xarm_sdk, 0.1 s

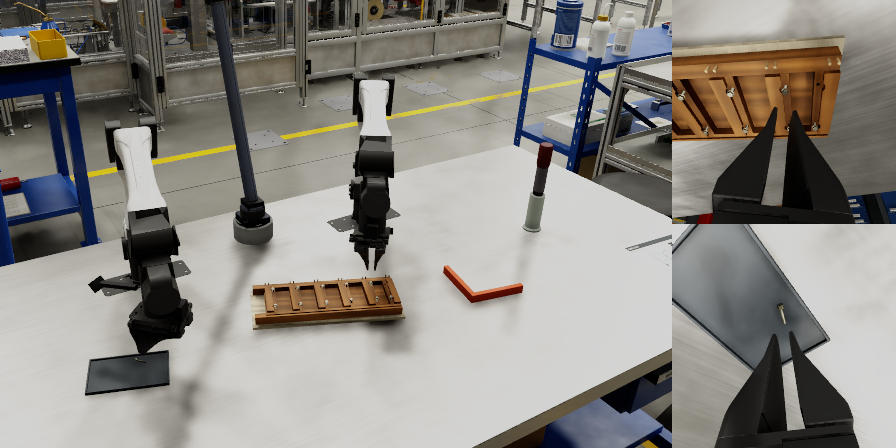R 354 -395 43, 1 0 -100, -73 69 -1, 11. L 367 113 76, 19 -13 -97, 63 78 2, 13. Camera 1417 -640 873, -75 47 -48, 52 85 2
right.set_servo_cartesian([354.3, -394.8, 42.9, -179.6, 0.2, -133.5])
right.set_gripper_position(124)
left.set_servo_cartesian([366.9, 112.8, 76.0, 178.6, 13.3, 141.0])
left.set_gripper_position(147)

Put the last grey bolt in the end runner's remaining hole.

right.set_servo_cartesian([353.8, -394.7, 37.4, -179.6, 0.2, -133.4])
left.set_servo_cartesian([366.8, 112.8, 75.8, 178.6, 13.3, 141.0])
